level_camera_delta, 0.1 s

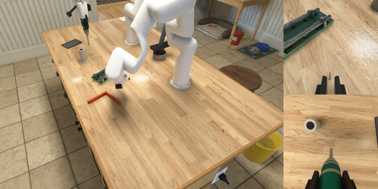R -394 526 1356, 0 100 1, -57 -1 82, 37. L -121 691 915, 2 71 70, 100 -8 5, 12. Camera 771, 0 66 76, 100 0 0

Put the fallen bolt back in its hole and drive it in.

R500499500500500500463 L499507502506506506500
